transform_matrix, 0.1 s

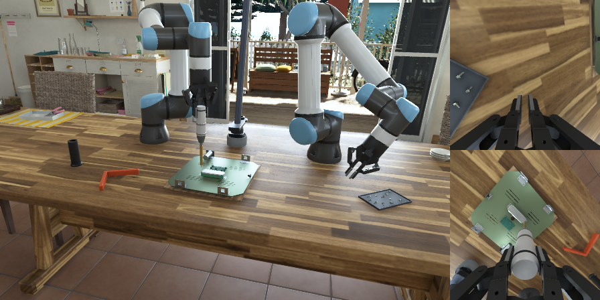R 417 -41 1032, 1 -1 -100, 68 -73 1, 35. L 355 510 834, -2 -47 -88, -30 -84 45, 10. Camera 1522 347 1338, -90 -24 -37, -26 96 1
right matrix: 0.731 0.682 0.007 0.417 0.682 -0.731 -0.007 -0.041 0.000 0.009 -1.000 1.032; gripper: 0.035
left matrix: 0.954 -0.298 -0.017 0.355 -0.271 -0.840 -0.471 0.510 0.126 0.454 -0.882 0.834; gripper: 0.010

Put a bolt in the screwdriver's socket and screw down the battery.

right matrix: 0.731 0.682 0.007 0.417 0.682 -0.731 -0.004 -0.041 0.003 0.008 -1.000 1.034; gripper: 0.023
left matrix: 0.986 -0.169 -0.012 0.354 -0.161 -0.908 -0.387 0.530 0.054 0.384 -0.922 0.832
